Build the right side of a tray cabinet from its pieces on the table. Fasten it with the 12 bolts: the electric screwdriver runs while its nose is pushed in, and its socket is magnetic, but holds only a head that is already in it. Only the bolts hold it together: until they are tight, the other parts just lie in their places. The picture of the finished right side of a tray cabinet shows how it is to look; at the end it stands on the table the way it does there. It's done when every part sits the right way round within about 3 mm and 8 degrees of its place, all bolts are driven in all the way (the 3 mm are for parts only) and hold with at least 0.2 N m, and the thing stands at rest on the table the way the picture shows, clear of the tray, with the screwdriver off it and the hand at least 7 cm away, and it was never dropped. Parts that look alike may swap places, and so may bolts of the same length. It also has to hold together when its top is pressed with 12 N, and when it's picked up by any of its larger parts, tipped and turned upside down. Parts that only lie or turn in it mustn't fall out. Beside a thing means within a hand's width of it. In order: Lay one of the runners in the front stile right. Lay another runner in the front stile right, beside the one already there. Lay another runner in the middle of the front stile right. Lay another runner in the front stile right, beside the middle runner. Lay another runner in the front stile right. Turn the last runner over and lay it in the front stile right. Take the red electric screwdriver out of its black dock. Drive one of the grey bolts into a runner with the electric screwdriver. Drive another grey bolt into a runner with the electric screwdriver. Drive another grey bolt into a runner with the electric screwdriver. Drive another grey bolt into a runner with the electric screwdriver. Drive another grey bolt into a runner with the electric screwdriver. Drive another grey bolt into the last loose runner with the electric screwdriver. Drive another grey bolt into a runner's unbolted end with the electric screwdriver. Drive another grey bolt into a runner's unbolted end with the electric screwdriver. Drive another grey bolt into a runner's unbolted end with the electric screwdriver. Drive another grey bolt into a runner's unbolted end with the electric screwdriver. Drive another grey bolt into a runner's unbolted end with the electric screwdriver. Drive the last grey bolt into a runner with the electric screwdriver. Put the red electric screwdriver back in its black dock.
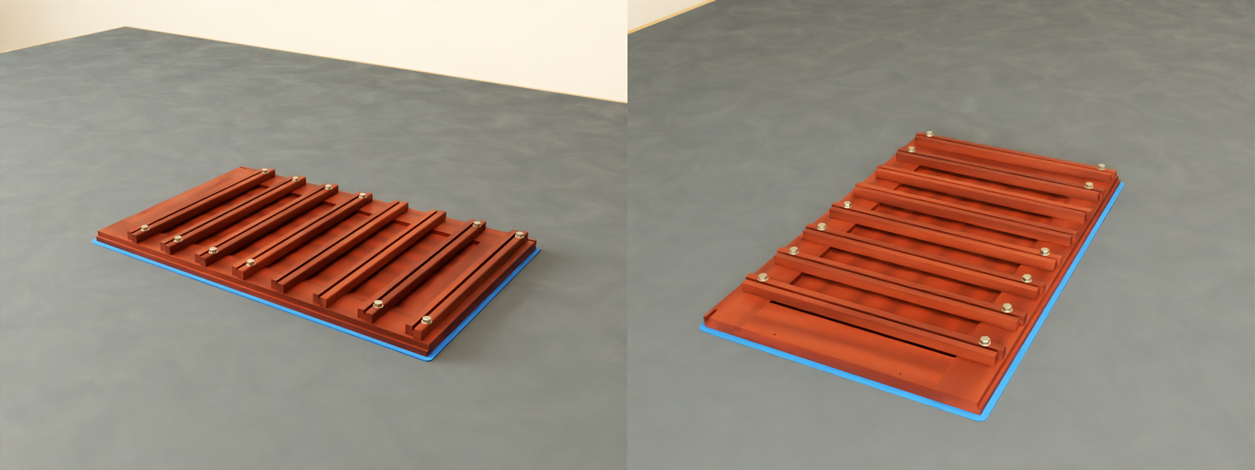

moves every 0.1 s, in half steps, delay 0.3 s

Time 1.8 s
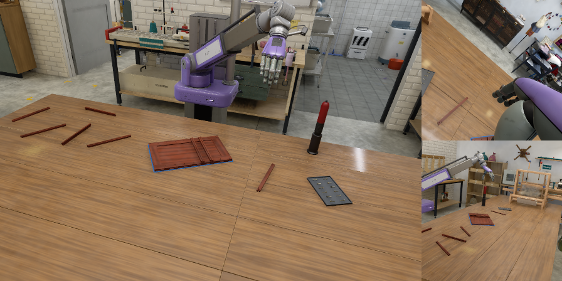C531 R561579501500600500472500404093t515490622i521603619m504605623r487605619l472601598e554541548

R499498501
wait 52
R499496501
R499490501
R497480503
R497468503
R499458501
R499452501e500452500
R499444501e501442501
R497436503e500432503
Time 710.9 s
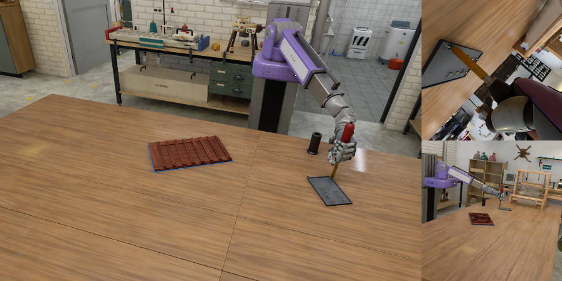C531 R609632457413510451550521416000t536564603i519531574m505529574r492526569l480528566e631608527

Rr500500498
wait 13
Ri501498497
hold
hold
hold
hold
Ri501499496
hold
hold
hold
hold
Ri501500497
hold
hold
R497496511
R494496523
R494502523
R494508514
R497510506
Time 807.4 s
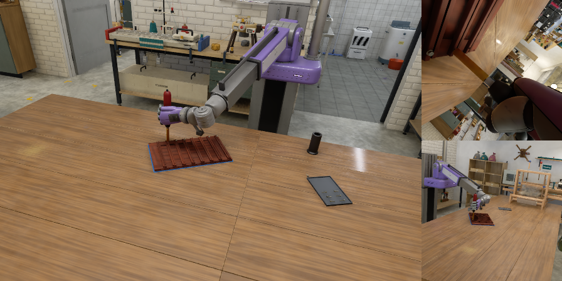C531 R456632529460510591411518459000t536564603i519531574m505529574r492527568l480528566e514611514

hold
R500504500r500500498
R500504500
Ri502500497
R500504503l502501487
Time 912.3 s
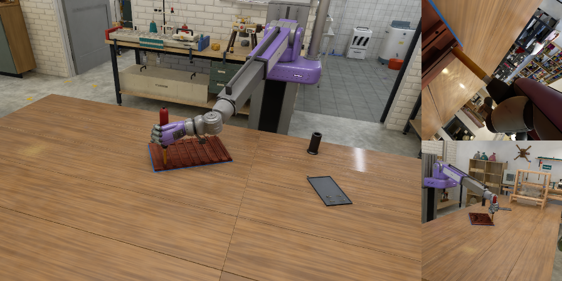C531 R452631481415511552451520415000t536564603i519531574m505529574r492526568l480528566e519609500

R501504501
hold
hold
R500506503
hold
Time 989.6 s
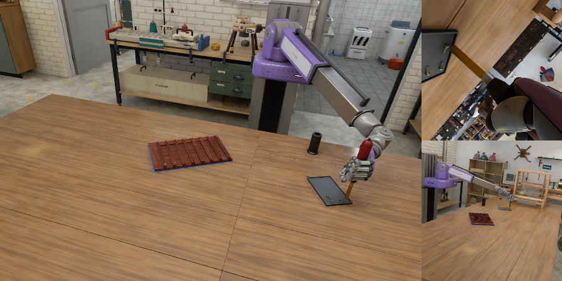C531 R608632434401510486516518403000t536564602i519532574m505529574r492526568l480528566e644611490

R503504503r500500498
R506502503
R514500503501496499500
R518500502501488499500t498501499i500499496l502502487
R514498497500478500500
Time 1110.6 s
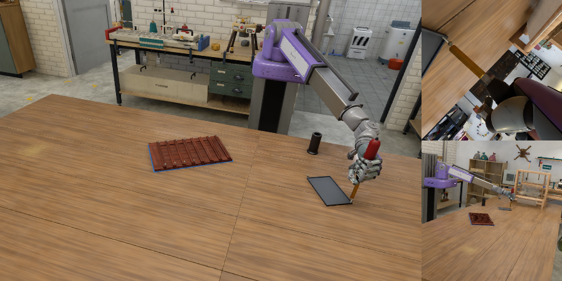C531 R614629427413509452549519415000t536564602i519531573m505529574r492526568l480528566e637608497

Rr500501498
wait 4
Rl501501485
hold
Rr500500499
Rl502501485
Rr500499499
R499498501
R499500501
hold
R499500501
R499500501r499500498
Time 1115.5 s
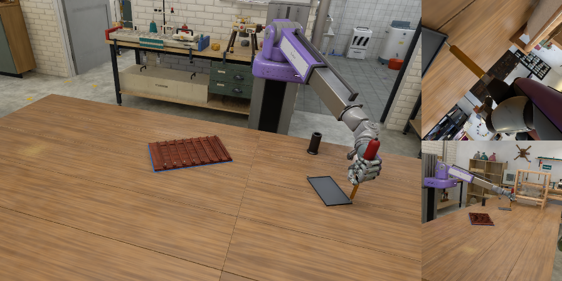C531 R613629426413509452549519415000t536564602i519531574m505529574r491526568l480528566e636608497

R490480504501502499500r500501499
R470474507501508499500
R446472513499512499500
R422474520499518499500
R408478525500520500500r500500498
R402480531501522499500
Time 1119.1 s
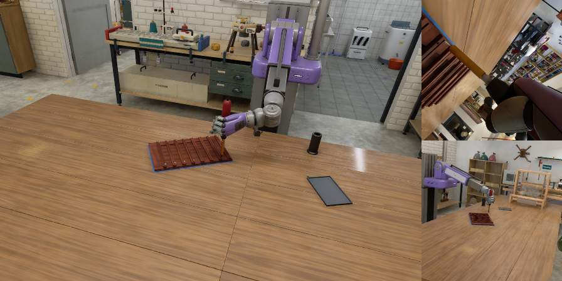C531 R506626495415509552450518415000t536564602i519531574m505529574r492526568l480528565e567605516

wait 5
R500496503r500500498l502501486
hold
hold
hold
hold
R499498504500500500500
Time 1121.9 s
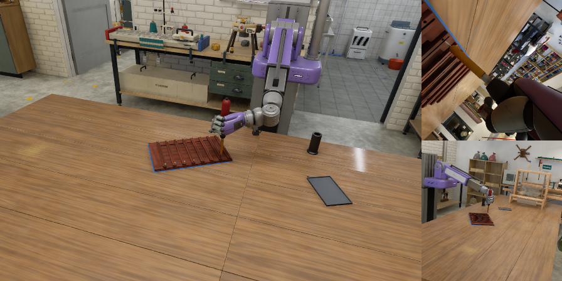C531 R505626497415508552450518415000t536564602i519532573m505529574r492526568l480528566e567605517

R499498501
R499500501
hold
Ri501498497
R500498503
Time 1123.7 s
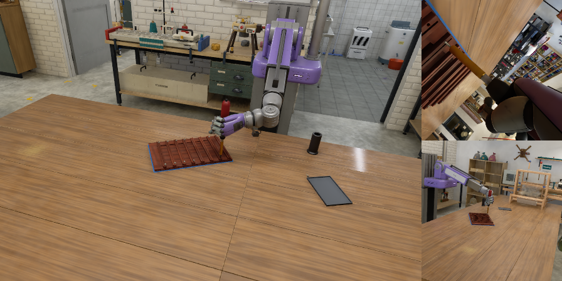C531 R505628497415509552450518415000t536564602i519531573m505529574r491526568l480528565e566606518

R499498501
hold
R499500501
Rr500501499
hold
R500498503i501499497
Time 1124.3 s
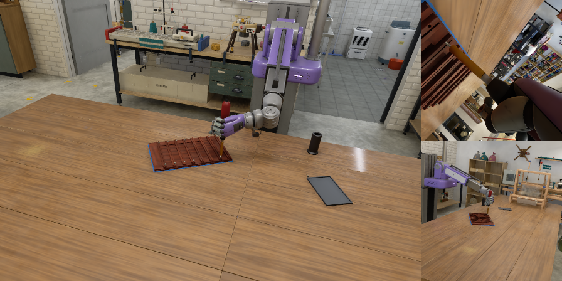C531 R505628497415508552450518415000t536564602i519532573m505529574r491526568l480528565e566607517

hold
R500500503
Rr500500498
hold
Rr500499498
R499500501
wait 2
R500498503
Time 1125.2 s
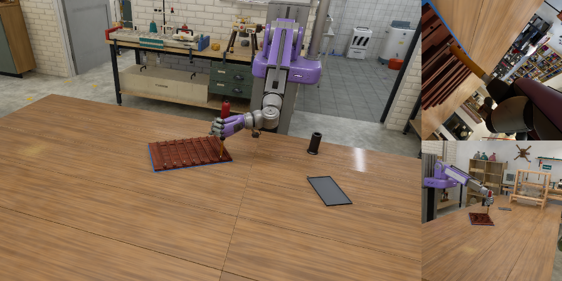C531 R505629497415508552450518415000t536564602i519532573m505529574r492526568l480528566e566608517

hold
R500500503
hold
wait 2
R500500503
hold
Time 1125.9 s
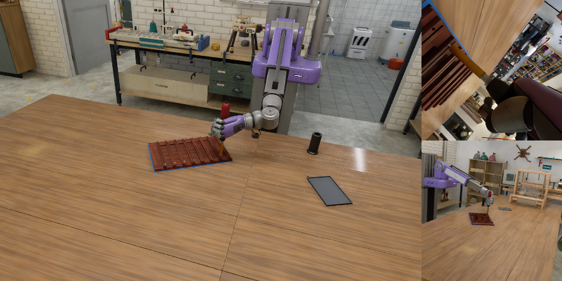C531 R505630497415508552450518415000t536564602i519532573m505529574r492526568l480528565e566608517

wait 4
Ri500498497
hold
hold
Ri501499497
hold
hold
R499500501
R499502501
hold
R499504501
Ri501500497
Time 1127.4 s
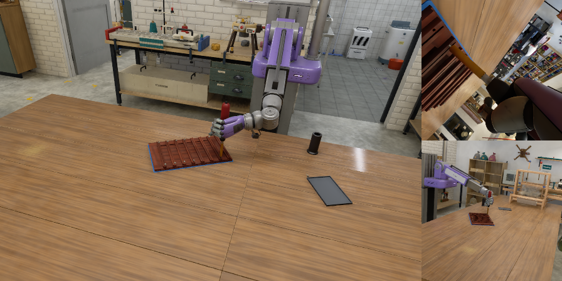C531 R505630497415509552450518415000t536564602i519531574m505529574r492526568l480528565e566608518

hold
R500502503
R499504501
hold
R499504501
hold
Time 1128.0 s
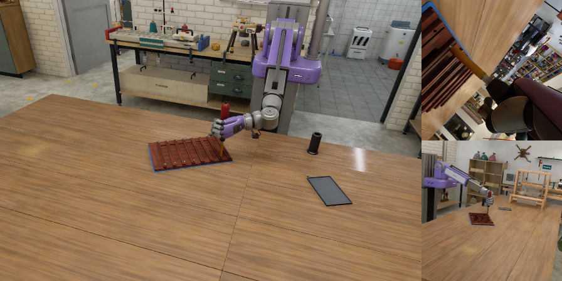C531 R505630497415510552450518415000t536564602i519532574m505529574r492526568l480528565e566608518

hold
R499504501
hold
R499504501
hold
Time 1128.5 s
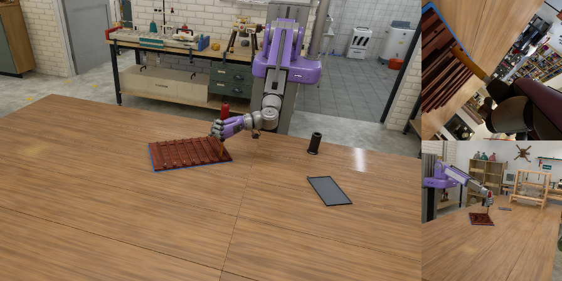C531 R505631497415510552450518415000t536564602i519532574m505529574r492526568l480528565e566608518

R499504501
Rr500500499
R499506501
hold
Ri501499497
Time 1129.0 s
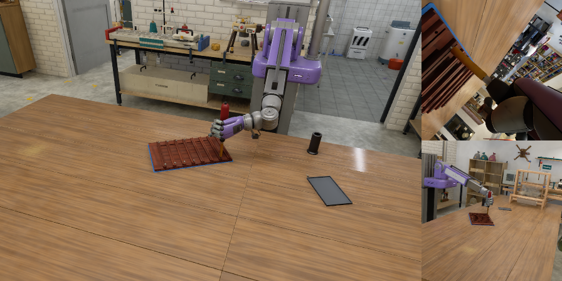C531 R505631497415510552450518415000t536564602i519532574m505529574r492526568l480528565e566609518

Rl502501487
hold
hold
hold
hold
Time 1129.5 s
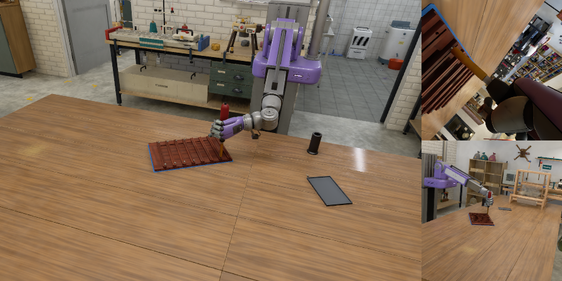C531 R505631497415510552450518415000t536564602i519532574m505529574r492526568l480528566e566609518

hold
hold
hold
Rr500500498
R499504501
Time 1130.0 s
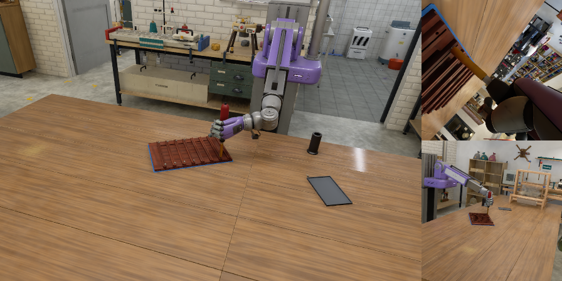C531 R505631497415510552450518415000t536564602i519532574m505529574r492526568l480528566e566609518

hold
hold
R500504503
hold
R500504500
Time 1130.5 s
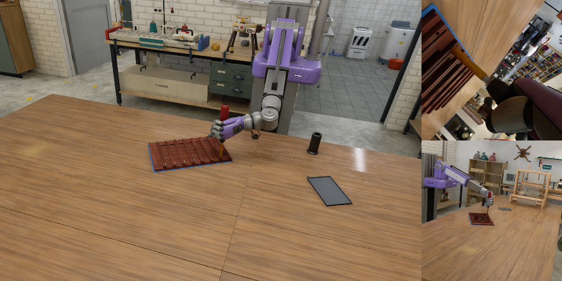C531 R505632497415510552450518415000t536564602i519532574m505529574r492526568l480528566e566609518

R500504500
hold
R499504501r501500498
R499504501
hold
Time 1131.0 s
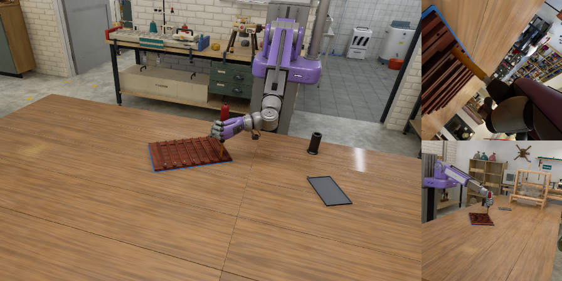C531 R505632497415510552450518415000t536564602i519532574m505529574r492526568l480528566e566609518

R499504501
Rl502502486
R499506501r500500498
hold
hold
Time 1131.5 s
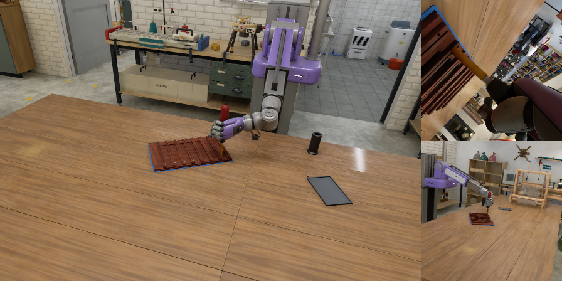C531 R505632497415510552450518415000t536564602i519531574m505529574r492526568l480528566e566610518

hold
Rr499500498
hold
hold
Ri500499496
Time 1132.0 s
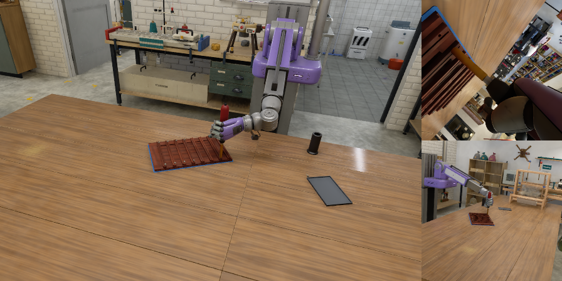C531 R505632497415510552450518415000t536564602i519532574m505529574r492526568l480528566e566610518

R499504501
hold
R499506501
Rr501500498
Ri501499497l502501485
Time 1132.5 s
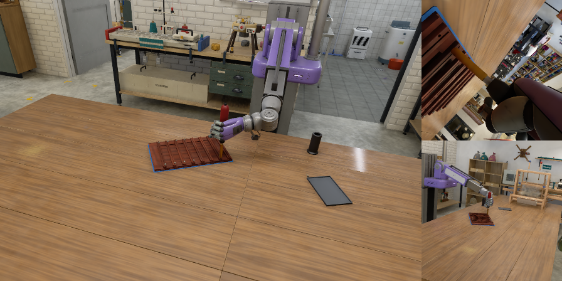C531 R505632497415510552450517415000t536564602i519531573m505529574r491526568l479528566e566610518

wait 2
Rr500499498
hold
Rl503501484
R499500501
R499496501
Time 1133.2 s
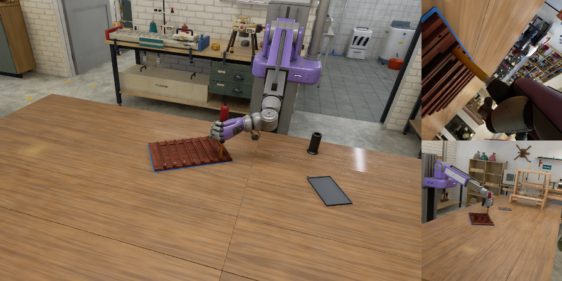C531 R505633497415511552450517415000t536564602i519531574m505529574r492526568l479528566e566610518

R497492500504500501500
R494496497506500497500r500500498
R490500496506500492500l502501484
R485502495506500486500
R482504495506500483500
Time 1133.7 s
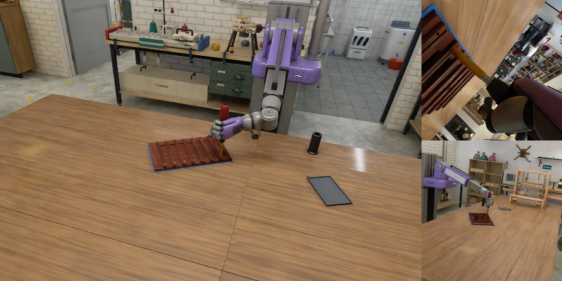C531 R504632497415511552450519415000t536564602i519531574m505529574r492526568l480528565e566608517

R482504495507500482500
R485504495507500482500
R485504495507498482500
R483506497506498483500r500501498
R483508497505500482500
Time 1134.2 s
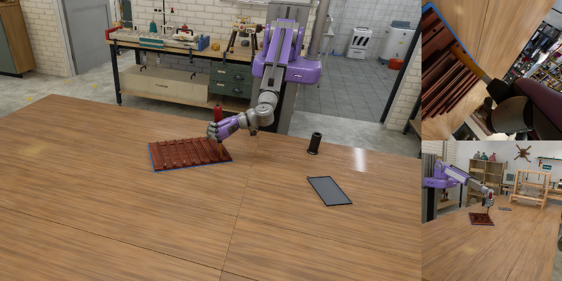C531 R501633496417519553454531417000t536564602i519531574m505529574r492526568l480528565e560604515

R483510497506500480500l503501484
R485512495506500480500
R487510496506500483500
R492506497504500487500
R496502499503498492500
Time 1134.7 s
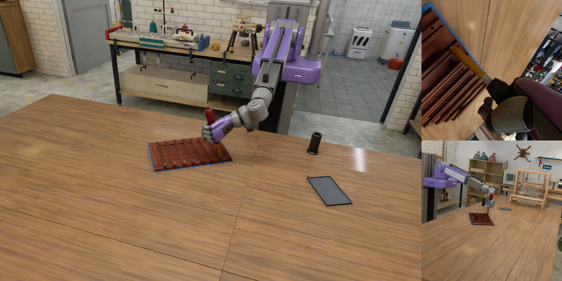C531 R497635494421528554459541418000t536564602i519531574m505529574r492526568l480528565e555600513

R499494501
R499488499i501500497r500500498
R499482496500500500500l502501485
R497482494
hold
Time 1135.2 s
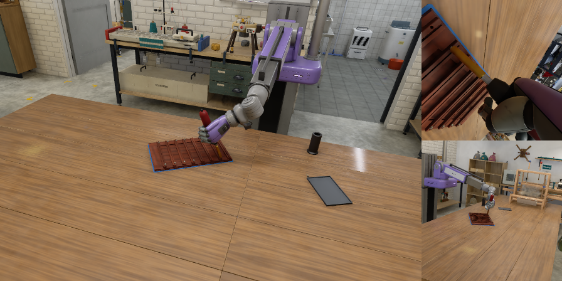C531 R495637494423533554463547420000t536564602i519531574m505529574r492526568l480528565e550598511

hold
hold
hold
Ri501499497r500499498
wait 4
Rr500500499
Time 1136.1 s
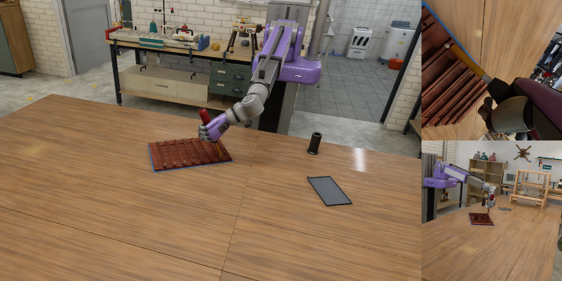C531 R495634493423533555463547420000t536564602i519531574m505529574r491526568l480528565e550596510

hold
hold
hold
hold
Ri501498497
Rr499500498l502501486
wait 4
Ri501499496
hold
Rr500501498
hold
Ri501500497
hold
hold
Rl503502486
hold
hold
Rl502501486
Rr500499498
R503496500
R514492495499498501500
R529488486497496503500i500499496
R553480474496492504500l502501486
R571474462496488507500
R581470458494486508500
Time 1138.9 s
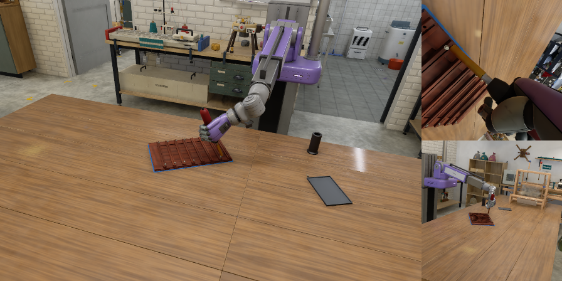C531 R498634491422532553464546419000t536564602i519532574m505529574r492526568l480528566e553596509

R584470458493486510500
R584472460493486510500i501499497
R590474463493486510500
R591478468493486510500
R592482472493486510500
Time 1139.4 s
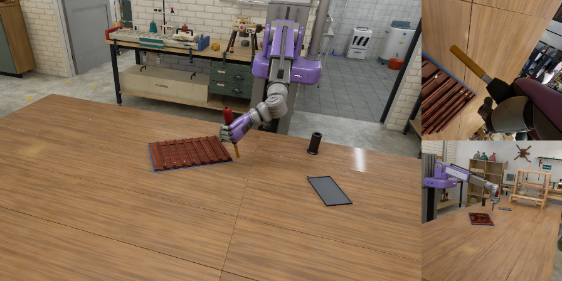C531 R515628481415528544469541414000t536564602i519532573m505529574r492526568l480528566e567594507

R598488475493486510500
R605494479491484508500
R608496482491484508500l501501487
R608496485493484510500
R609498489491486511500
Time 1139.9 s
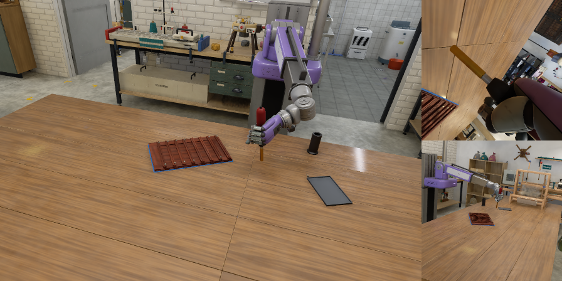C531 R541624472407522530478532408000t536564602i519531573m505529574r492526568l480528566e593595506

R609504492490486510500
R608508496491486508500r501500498l502502487
R600512500491486508500
R590516504491488508500
R578520508491490506500l502501486
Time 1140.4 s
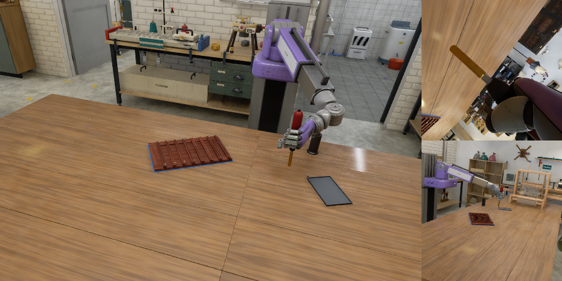C531 R568624468402514516487524404000t536564602i519531573m505529574r492526568l480528566e616600510

R551526507494492503500r499500498
R527528505
R508524503
R501514501
hold
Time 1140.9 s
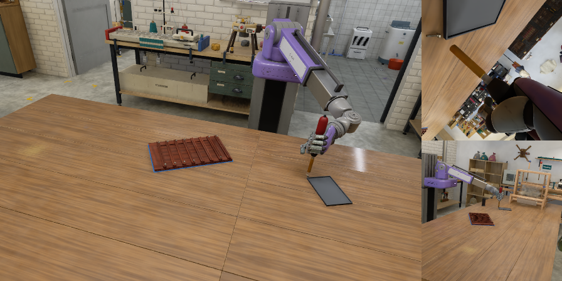C531 R585630469401509507494518402000t536564602i519531573m505529574r492526568l480528566e629609515

hold
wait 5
Rl501501486
hold
hold
hold
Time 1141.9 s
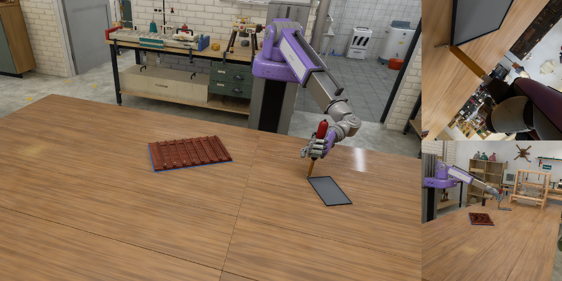C531 R586632468401509508494518402000t536564602i519531573m505529574r492527569l480528566e630610514

hold
Rl502501485
hold
hold
Rr500501499
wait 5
Rr499500498
hold
hold
Rr500499498
R497500506
R497502508
R498506510
R498506507
R499504504
R499500504
R498498507501504499500i501499498
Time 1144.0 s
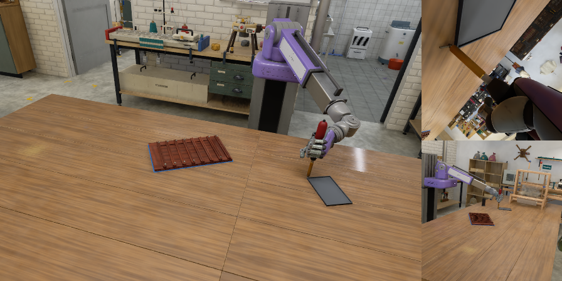C531 R585634470401509508494518402000t536564602i519531573m505529574r491526568l480528566e629612516

R497498514501510499500
R497498514500518500500
R497498514500522500500
R497498511500524500500i501499497
R498498513501524499500
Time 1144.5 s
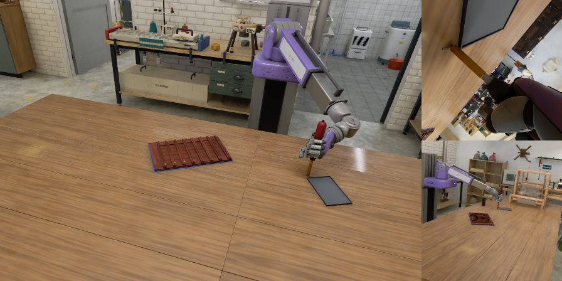C531 R585634471401510512490518402000t536564602i519531574m505529574r491526568l480528566e630612515

R500498511500526500500
R498498510500526500500
R498498510500526500500
R498498510500526500500r501500498
R500498511500526500500
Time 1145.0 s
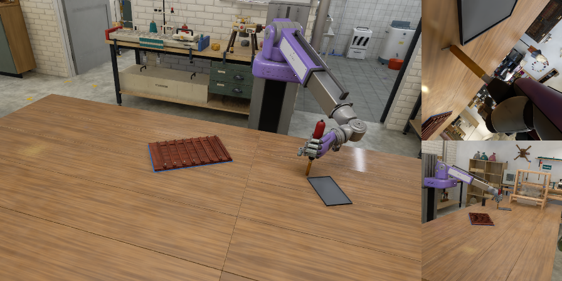C531 R585634475406510532470518406000t536564602i519531574m505529574r491526568l480528566e633612508

R501498510500524500500
R501498510500524500500t498502499
R501498510500526500500l502501485
R498498507500524500500r499500498
R496498504501522501500
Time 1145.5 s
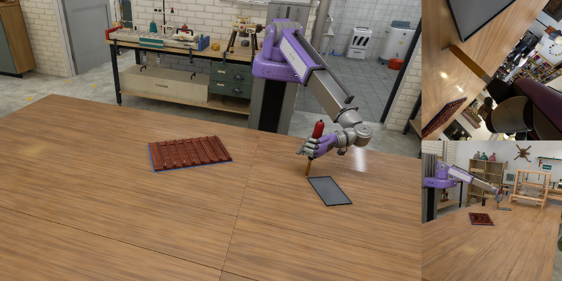C531 R586634478416510553450518416000t536564602i519531574m505529574r492526568l480528566e635612498

R490500493501514501500
R486500483
R482500476t498503499
R482498473
R482498470t497504499
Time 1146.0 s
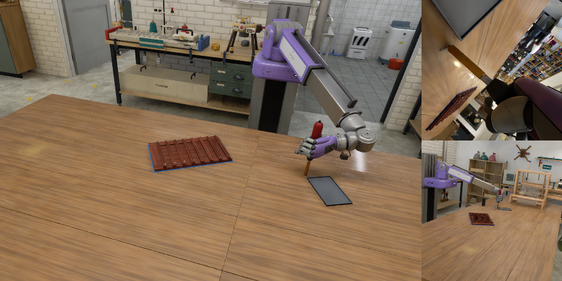C531 R585634478424510564438519424000t536563602i519531574m505529574r492526568l480528566e634613491

R482500470t497504498i500500497
R482500473
R483498474t497504497
R486498477
R489498483t498505497i501499497
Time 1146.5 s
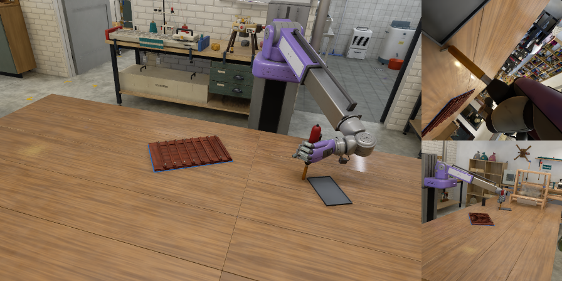C531 R581635471424510564438520424000t535564603i519532574m505529574r491526568l480528566e630613483

R492498489
R493500490
R494500491
R496498496
R497494500i502499497r500501499
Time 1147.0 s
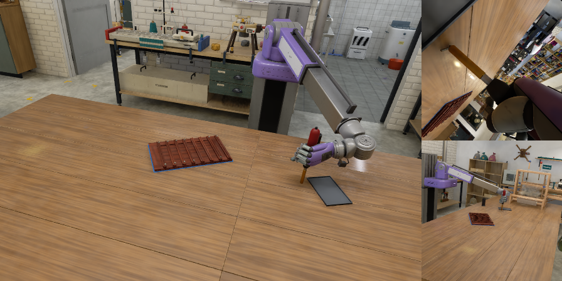C531 R579634466424510564438519424000t534565602i519532574m505529574r491526568l480528566e628613479

R497492500
R497486497i502498497
R494484494
R494486497497500500500
hold
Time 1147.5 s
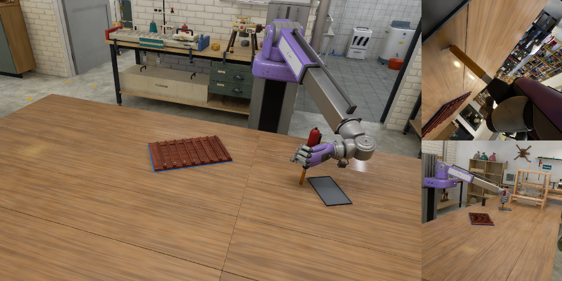C531 R578634465424509564438519424000t535566601i519532574m505529574r492527569l480528566e628613478

Rt497503499
Rr500500498
Ri501498496
hold
Rr500499498
hold
Rt499501499
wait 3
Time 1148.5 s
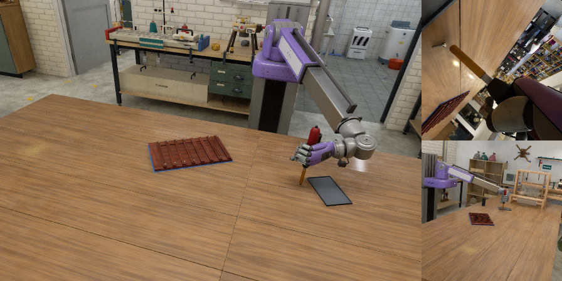C531 R577632465424509564438518424000t536564602i519531574m505529574r492526568l480528566e627612477

hold
hold
Rt499501500
hold
Ri501499496
hold
Rr500500498
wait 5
Rl502501486
hold
hold
hold
hold
Ri501500496
hold
hold
Rt498502499
Rr500501499
R500496500499498499500t497503499
R501494499499490499500
R504494496499480499500t497503498
R504494493499470499500t497503498
R503496492499464499500i500498497
R503498492499460499500
